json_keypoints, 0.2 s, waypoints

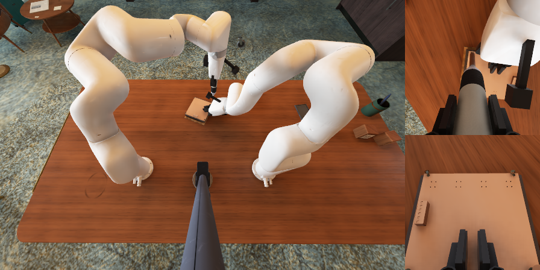R 413 -27 57, 31 71 -64, 92 -40 0, 10. L 465 -58 235, 0 0 -100, -96 26 0, 31. Camera -100 0 786, 42 0 -91, 0 -100 0
{"right": {"points": [375.7, -112.0, 133.3, 399.0, -21.2, 56.9, 426.5, -33.2, 56.9]}, "left": {"points": [465.7, -58.2, 355.1, 440.5, -51.1, 235.2, 489.8, -64.6, 235.0]}}

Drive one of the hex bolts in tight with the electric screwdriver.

{"right": {"points": [374.5, -112.1, 130.2, 397.2, -21.8, 53.1, 424.7, -33.8, 53.0]}, "left": {"points": [465.4, -57.9, 353.8, 455.2, -54.9, 233.8, 474.5, -60.2, 233.7]}}
